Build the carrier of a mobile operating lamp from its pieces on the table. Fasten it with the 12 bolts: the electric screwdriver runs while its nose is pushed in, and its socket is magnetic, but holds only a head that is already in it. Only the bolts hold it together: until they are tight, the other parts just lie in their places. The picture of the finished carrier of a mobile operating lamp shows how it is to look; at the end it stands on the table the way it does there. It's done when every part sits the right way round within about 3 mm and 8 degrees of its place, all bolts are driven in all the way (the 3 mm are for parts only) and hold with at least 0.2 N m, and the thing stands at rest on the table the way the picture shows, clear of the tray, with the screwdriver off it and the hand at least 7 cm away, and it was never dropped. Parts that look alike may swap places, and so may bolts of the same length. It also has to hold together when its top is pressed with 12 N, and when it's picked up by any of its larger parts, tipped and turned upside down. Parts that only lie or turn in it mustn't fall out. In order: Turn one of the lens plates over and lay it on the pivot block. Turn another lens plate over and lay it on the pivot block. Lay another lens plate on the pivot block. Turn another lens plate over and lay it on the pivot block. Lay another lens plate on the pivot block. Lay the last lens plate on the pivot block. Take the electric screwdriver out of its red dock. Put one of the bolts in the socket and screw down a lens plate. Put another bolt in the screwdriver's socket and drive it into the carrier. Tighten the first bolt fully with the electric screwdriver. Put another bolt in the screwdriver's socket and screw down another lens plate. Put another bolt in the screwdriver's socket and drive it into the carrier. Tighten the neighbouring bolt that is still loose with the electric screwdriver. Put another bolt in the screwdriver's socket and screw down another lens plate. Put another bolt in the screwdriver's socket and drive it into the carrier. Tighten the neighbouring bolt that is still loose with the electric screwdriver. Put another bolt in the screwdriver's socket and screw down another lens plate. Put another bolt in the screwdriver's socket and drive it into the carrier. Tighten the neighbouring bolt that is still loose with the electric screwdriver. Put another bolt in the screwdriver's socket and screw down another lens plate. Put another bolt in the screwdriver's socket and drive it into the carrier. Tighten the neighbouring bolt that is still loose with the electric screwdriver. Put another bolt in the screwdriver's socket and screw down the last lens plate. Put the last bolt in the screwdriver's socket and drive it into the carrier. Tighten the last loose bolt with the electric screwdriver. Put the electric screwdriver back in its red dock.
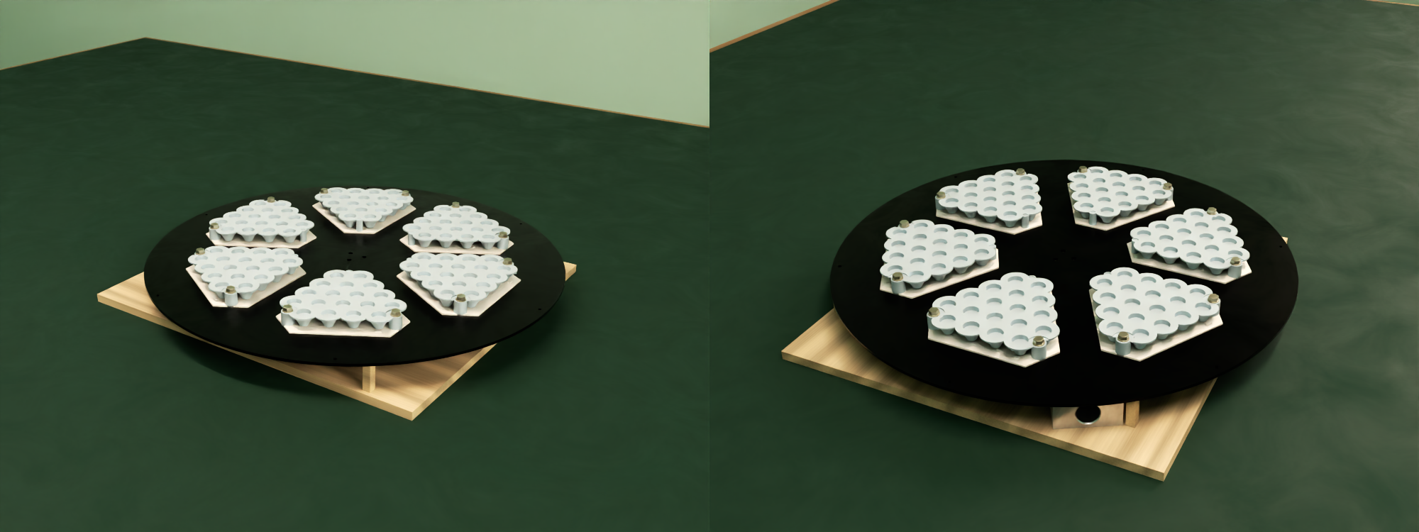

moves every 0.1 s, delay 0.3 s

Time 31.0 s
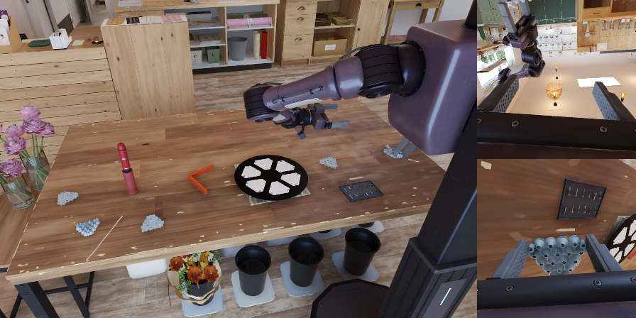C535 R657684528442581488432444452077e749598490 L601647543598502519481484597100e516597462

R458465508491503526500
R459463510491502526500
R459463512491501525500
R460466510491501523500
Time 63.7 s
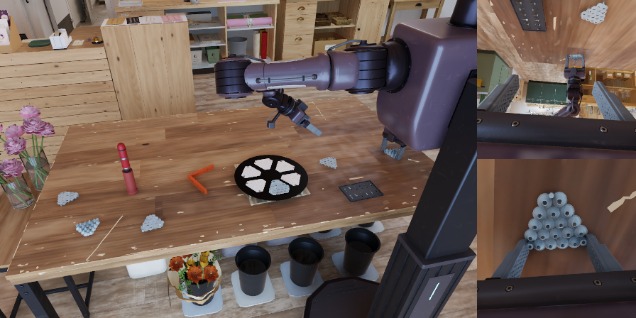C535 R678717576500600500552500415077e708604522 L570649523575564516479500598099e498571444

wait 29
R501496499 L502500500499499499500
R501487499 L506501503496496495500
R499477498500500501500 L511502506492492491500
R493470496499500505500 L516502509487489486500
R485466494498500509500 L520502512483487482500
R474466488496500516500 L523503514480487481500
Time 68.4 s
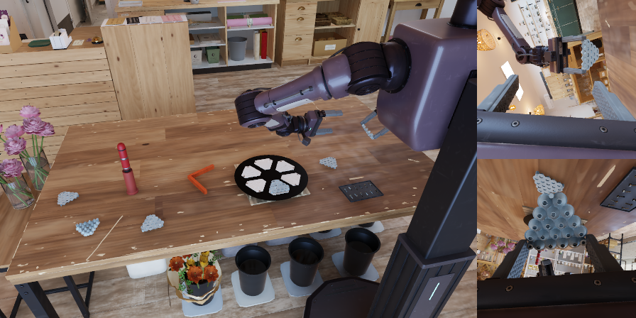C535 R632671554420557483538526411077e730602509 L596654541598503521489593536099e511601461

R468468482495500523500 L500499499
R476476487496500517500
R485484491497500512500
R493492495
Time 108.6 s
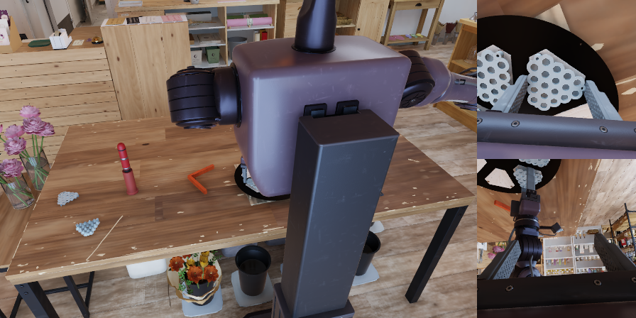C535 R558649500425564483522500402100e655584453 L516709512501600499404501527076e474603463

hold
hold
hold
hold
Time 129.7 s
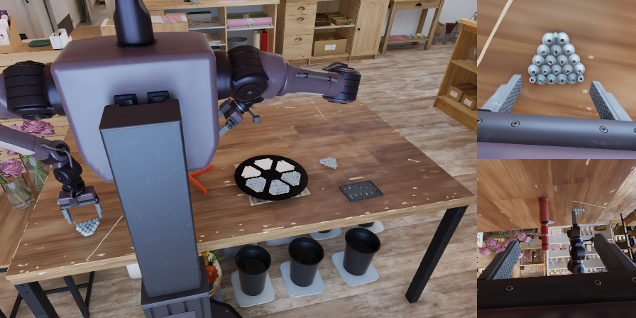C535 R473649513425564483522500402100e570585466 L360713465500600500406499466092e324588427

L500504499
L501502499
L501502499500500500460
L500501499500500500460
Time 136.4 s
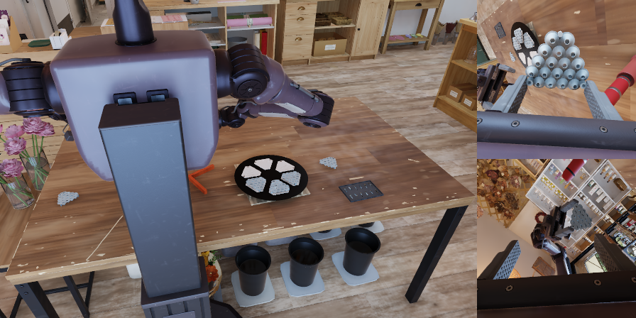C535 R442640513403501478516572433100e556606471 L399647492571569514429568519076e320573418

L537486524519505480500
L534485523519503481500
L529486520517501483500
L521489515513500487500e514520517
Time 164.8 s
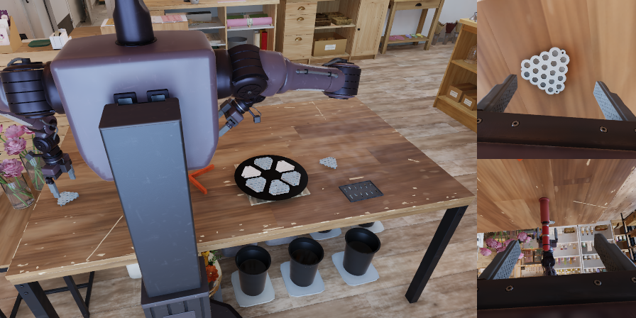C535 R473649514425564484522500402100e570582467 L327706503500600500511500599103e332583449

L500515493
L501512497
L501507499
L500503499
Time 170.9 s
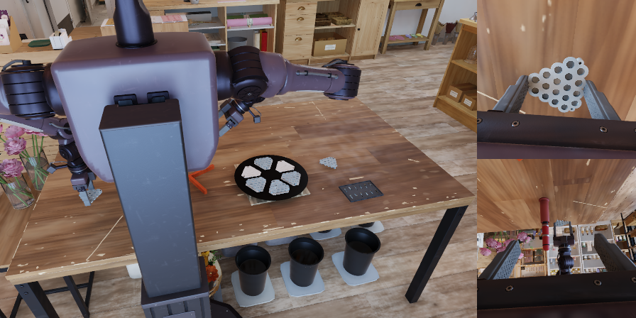C535 R473649514425564483522500402100e570582467 L362702483500600500477500597073e326582440

L549496488499484499500e516513521
L551498495499484499500
L548498504500483500500
L545496510500482500500
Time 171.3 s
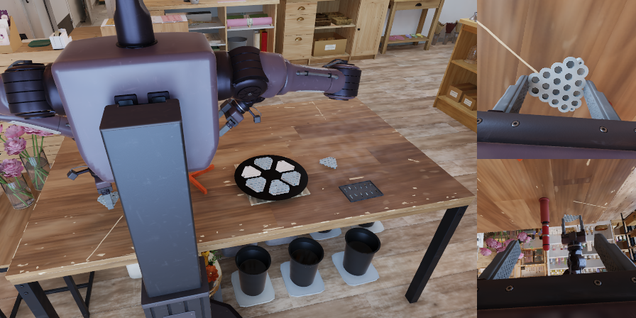C535 R473649514425564484522500402100e570582467 L383700476500600500456500590073e330587443

L545495517500482500500
L544496522500482500500e537514530
L540496528500481500500
L534494535501480500500
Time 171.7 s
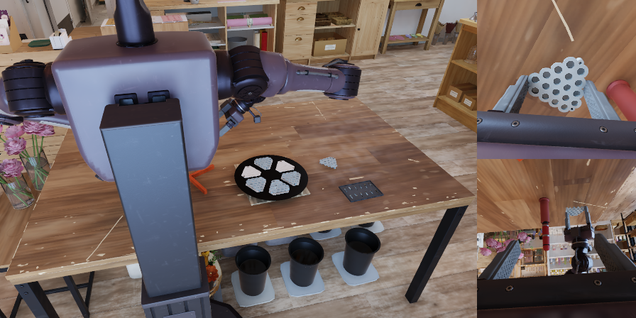C535 R473649514425564483522500402100e570582467 L405699479500600500434500575073e340594455

L527494539500481500500
L519495543500481499500
L513496543501482499500
L510497540501484500500
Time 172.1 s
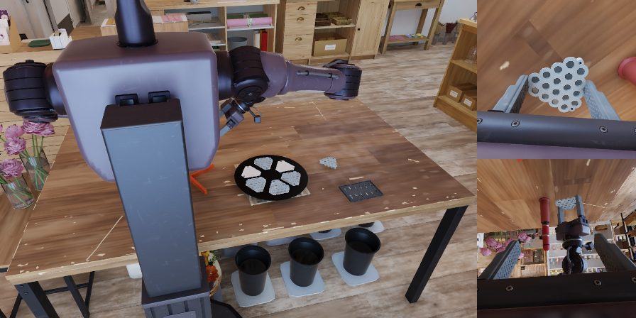C535 R474649514425564484522500402100e570582467 L422697493500600500415500552073e356600466

L505504527501489500500e523498510
L501513512
L499511503501499500500
R499499498 L498504499
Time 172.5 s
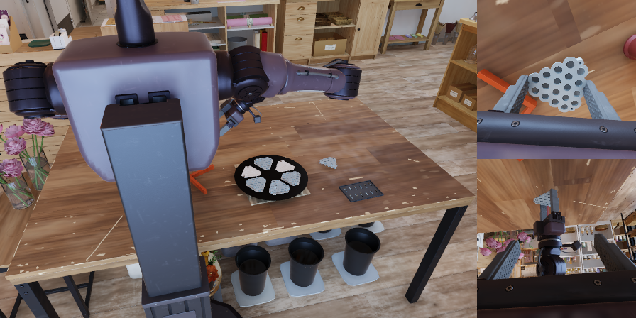C535 R473649514425564484522500402100e570582467 L428696510500600500405500530073e369600473

hold
hold
hold
hold
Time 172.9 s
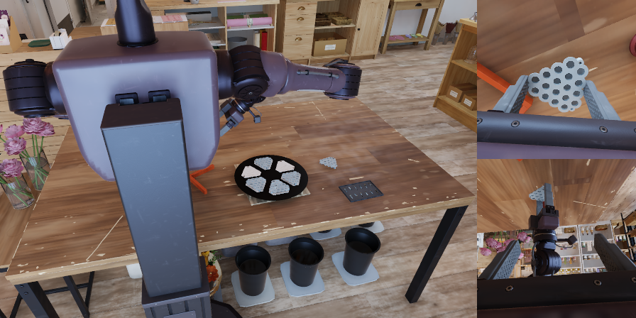C535 R473649514425564483522500402100e570582467 L428700514500600500403500526073e373601474

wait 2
B500498500
B500493500
B500485500
B500477499
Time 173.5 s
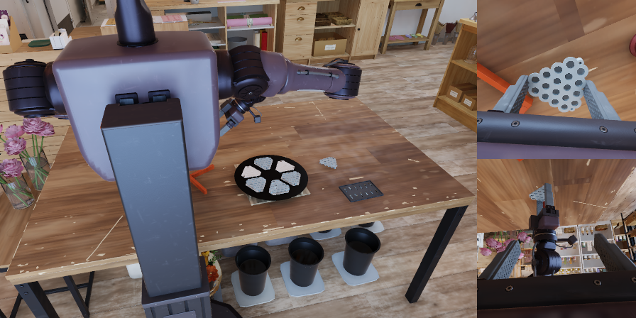C535 R474649514425564484522500402100e570582467 L428700514500600500403500526073e373601474

B500469499
B500462498
B500457498
L501499499 B500453498
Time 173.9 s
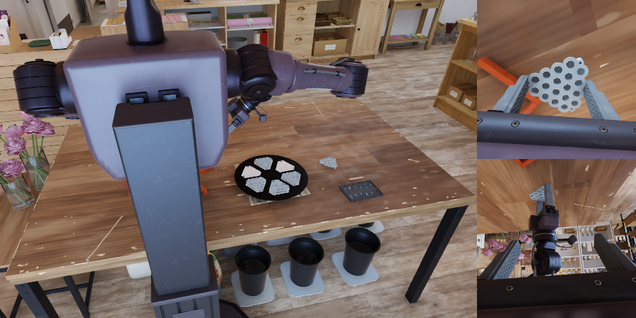C535 R480649516425564484521500402100e576582468 L435700515500600500403500526073e379601475

B500449499
B500446499
B500444498
B500445498
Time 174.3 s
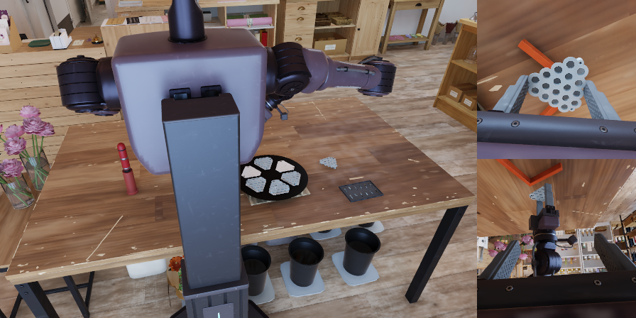C535 R501649520425564484521500402100e595582472 L456700520500600500404500527073e398601480

B500446498
B500447498
B500450498
B500455498
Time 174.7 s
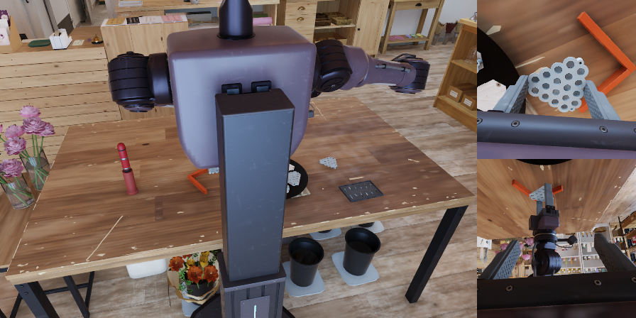C535 R527649525425564484520500402100e619582477 L481700526500600500404500527073e422601485

B500461499
B500466499
B500473499
B500481499
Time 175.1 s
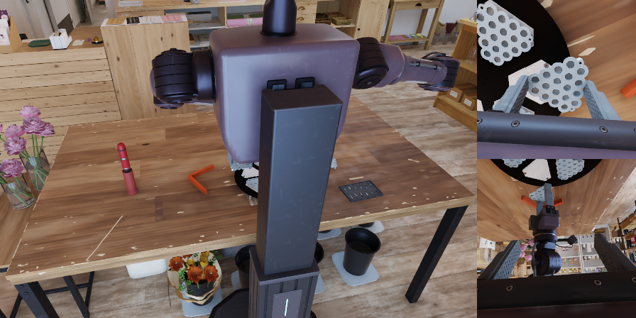C535 R548649530425564485520500402100e642582481 L503700530500600500404500528073e444601490

B500489500
B500495500
hold
hold
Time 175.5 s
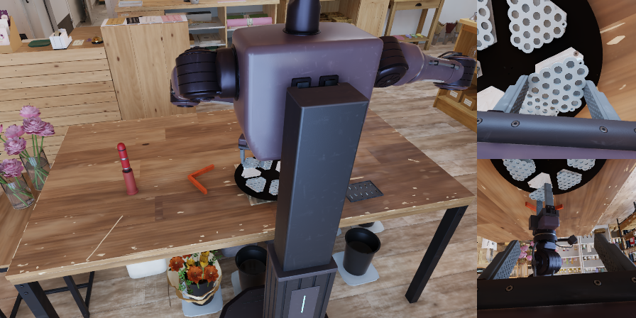C535 R559649532424564485520500402100e654582483 L513700532500600500404500528073e456601493

hold
hold
hold
hold
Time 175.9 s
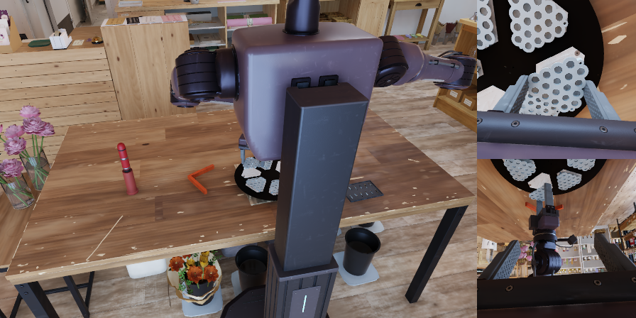C535 R559649532425564485520500402100e655582483 L513700532500600500404500528073e458601493

hold
hold
hold
hold
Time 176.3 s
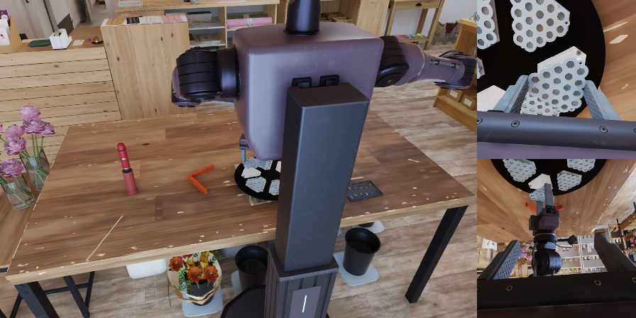C535 R560649532425564485519500402100e655582483 L514700532500600500404500528073e458601493

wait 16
L499500499
L497507499
L496514499500499500500
L496515500501498499500
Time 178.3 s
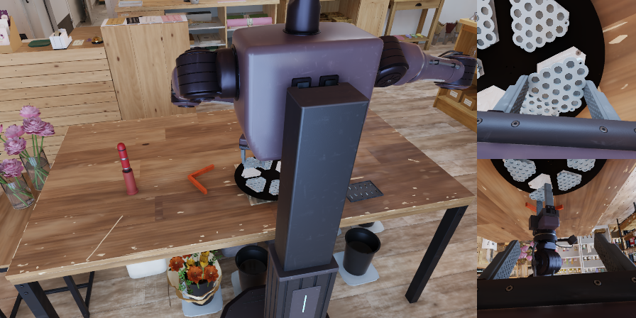C535 R559649532425564485520500402100e655582483 L514700532500600500404500528073e458601493

L497511500
L497506499
hold
hold
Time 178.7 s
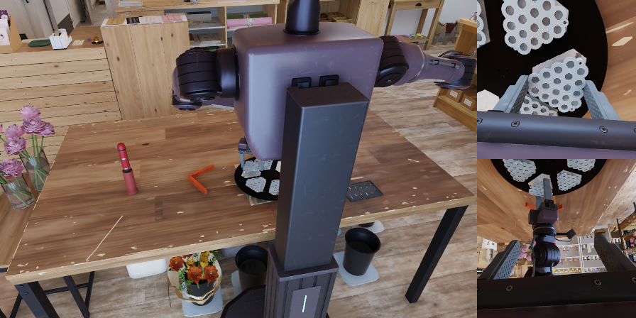C535 R560649532425564485520500402100e655582483 L513706533501600501404500526073e459603492

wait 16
L499502499
L499507499
L500508498
L500504498
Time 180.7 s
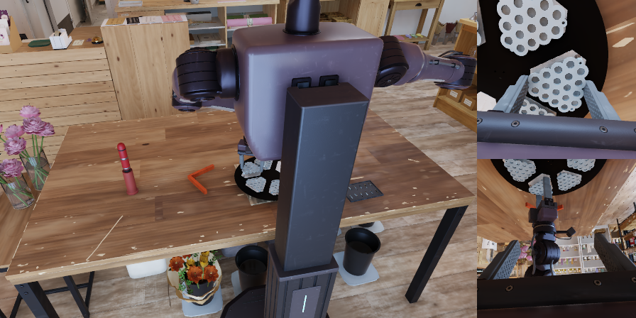C535 R559649532425564485520500402100e655582483 L512707533501600501403500526073e459604492

L499502498
L499502498500500500514
hold
hold
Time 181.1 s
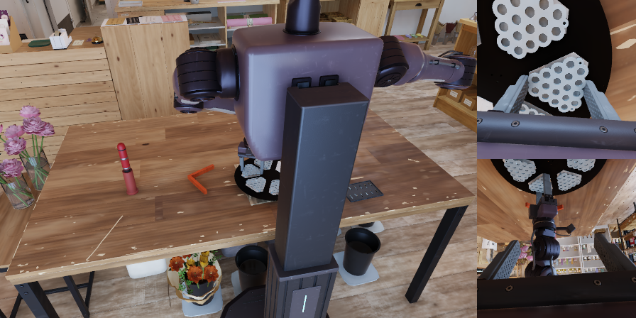C535 R560649532425564485520500402100e655582483 L513710533501600501404500526073e460605492

L499500499500500500500
hold
hold
hold
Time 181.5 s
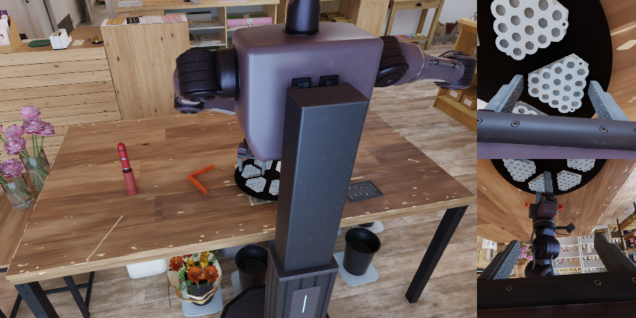C535 R559649532425564485520500402100e655582483 L512710533500600501403500526087e460605492

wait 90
R503504501501500498504 L500494498
R509513504502499494500 L500485498
R516522509504498490500 L497476498501502498500
R524530514506497487500 L493470496501506496500
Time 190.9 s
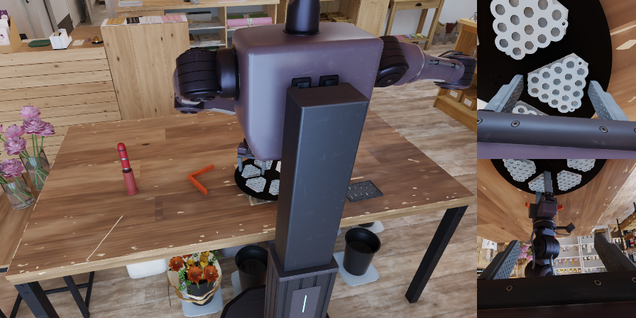C535 R560649532425564485520500402100e655582483 L512710533500600500403500526087e460605492

R528535516506497484500 L487467494502511492512e463483494
R529536517506497483500 L482466490504516488500
R529536518506496482500 L477465487506519485500
R530536519506496482500 L474465485507521484500
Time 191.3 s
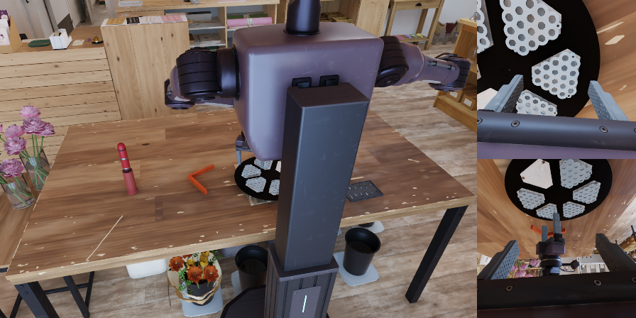C535 R569661537437577488523503403104e653584486 L511699532505600502406504533087e453602491

R530537519506496482500 L474466485508521484500
R532538519506496482500 L475466487510521485500
R532537519505496482500 L476465488512520485500
R530536517505496482500 L476463488513520485500e469477457
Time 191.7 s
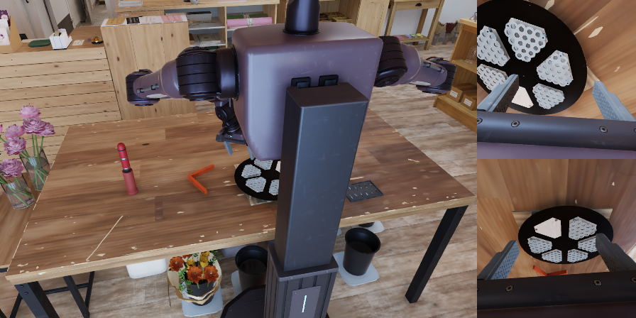C535 R582677546460591492530505405104e648589492 L500683526528596506422519560099e429593480

R527534516505496483500 L474462488514519485500
R526533515504496484500 L472461488515518485500
R519529512503497488500 L474464487516517486500
R509522507 L478469488516515487500
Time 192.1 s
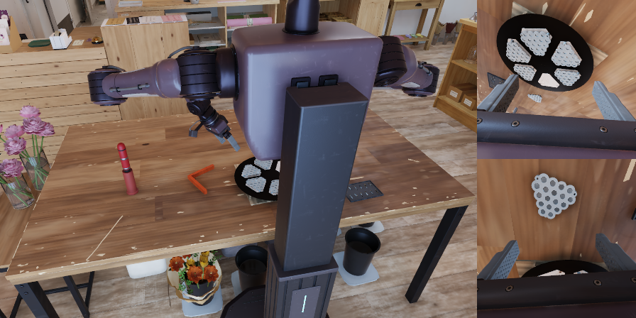C535 R596694555486599497538502407104e641594498 L490667521551585511449520584099e412583460

R503513502502500498500 L483476490513511489500
R501505500 L488482493509508492500
L493489496506505496500
L497495499
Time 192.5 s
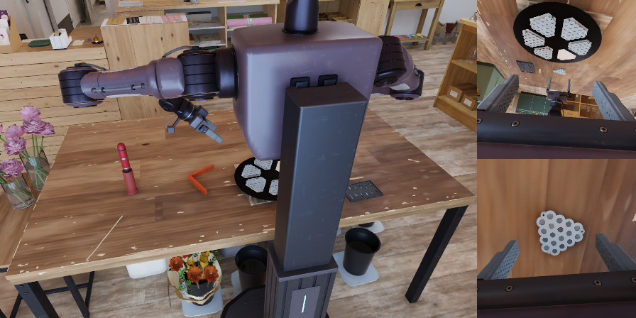C535 R603706560500600499541500409104e634599502 L479653516570570515474506596099e405575441

L499498500500500499500
hold
L501500499
hold
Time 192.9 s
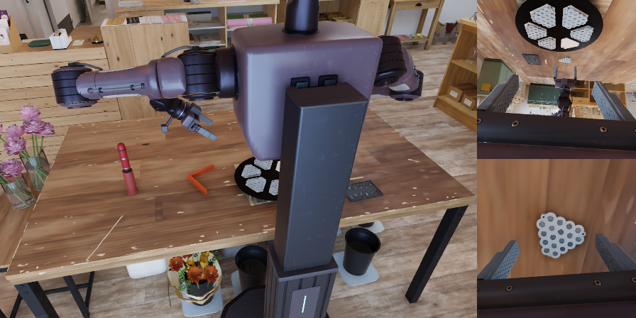C535 R603706560500600501541500409104e633600502 L476649515575565515480500598099e404573436

hold
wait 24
R500504497500500500488
R500511493500499500500
R500516491
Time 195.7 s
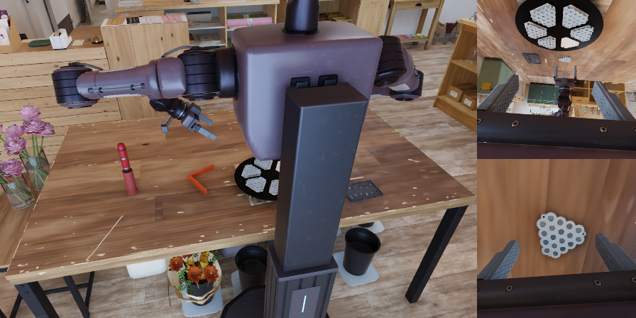C535 R603706560500600501541500409104e633600502 L476649515575564515480501598099e404573436

R499517492500499500500
R499514494
R499510497
R500507499
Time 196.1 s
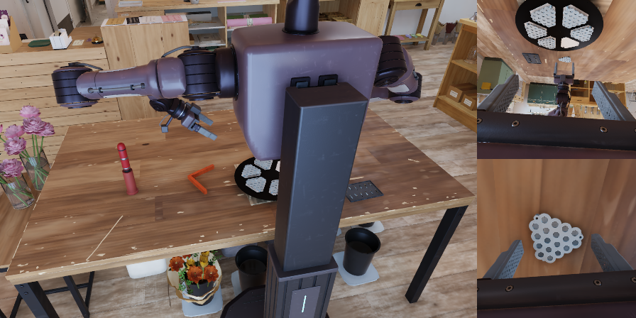C535 R603711558500600500542500409092e633601501 L476649515575564515480501598099e404573436

R500504499
R500502499
R501501499
hold
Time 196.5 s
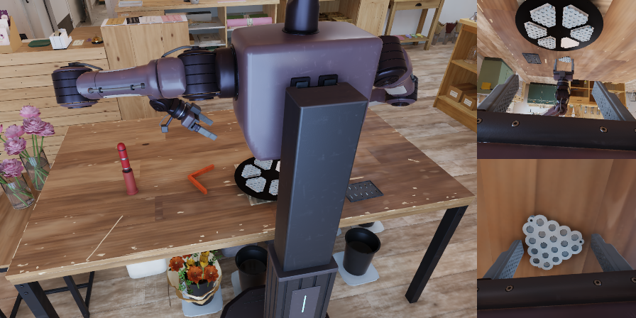C535 R602716557500600500542500409092e630604502 L476649515575564515480501598099e404573436

hold
R500499499500500500460
R500499499500500500460
R500499499500500501460
hold
R501500499500500500460
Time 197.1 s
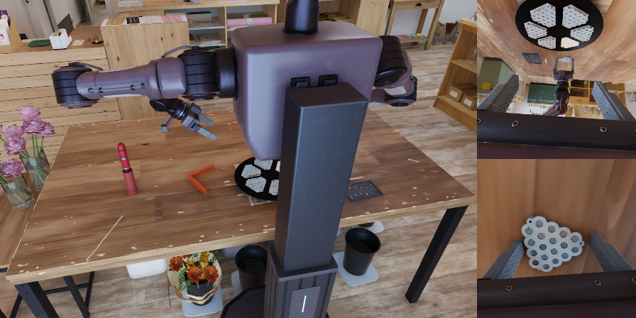C535 R602717556501600500542500409092e630604502 L476649515575564515480501598099e404573436

R501500499500500500490
R500499499500500500490
R500499499500500500490
hold
hold
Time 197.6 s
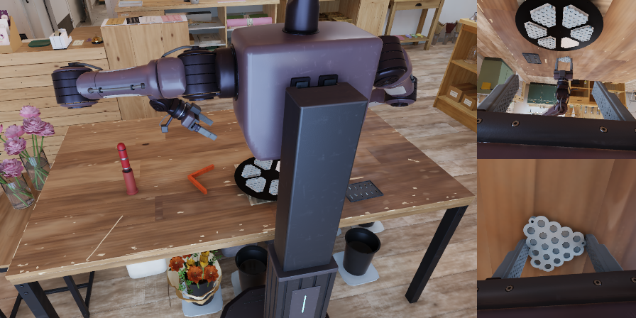C535 R602717556500600500542500409076e630604502 L476649515575564515480501598099e404573436

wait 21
R500491499
R499481499
R495475498500497500500
R487473496500493500500
R474478493500488500500
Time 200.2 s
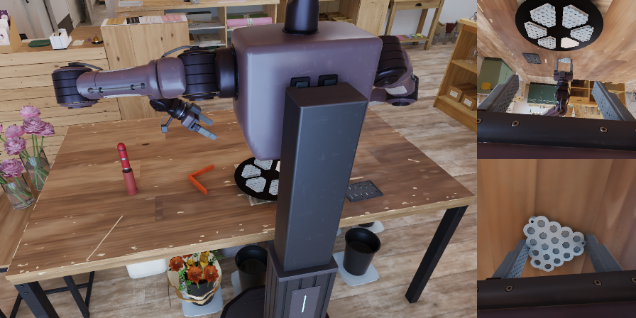C535 R602714557500600500542500409076e631603501 L476649515575564515480501598099e404573436

R463486490500483500500
R456493488500480500500
R455495487500479500500
R455496486500478500500e480503514
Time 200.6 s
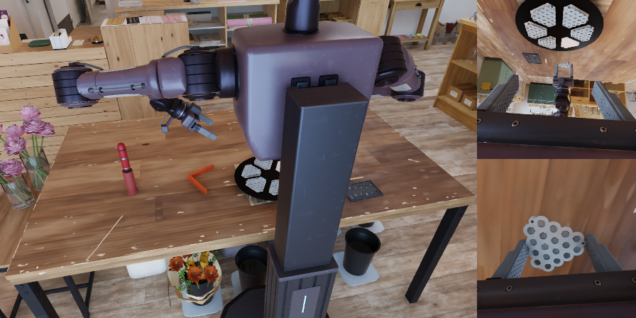C535 R594705554500600500555500417076e634600501 L476649515575564515480500598099e404573436

R455496487500478500500
R455495487500479500500
R456496486500479500500
R459498487500480500500
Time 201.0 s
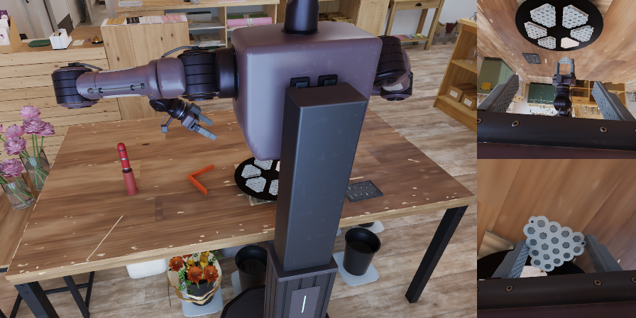C535 R576703550500600500577500436076e628601506 L476649515575564515480501598099e404573436

R464501489501482500500
R476507493500488500500
R489513497500495500500
R498510499
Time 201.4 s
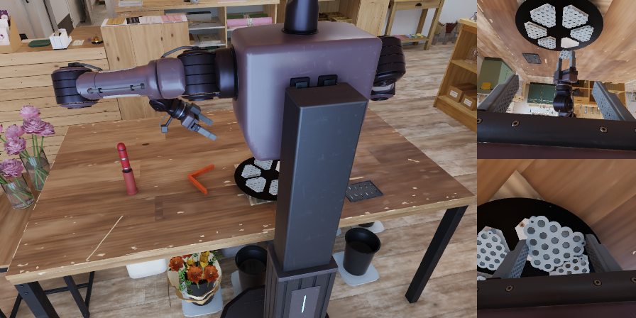C535 R554701544500600500594500467076e617603511 L476649515575564515480501598099e404573436

hold
hold
hold
hold
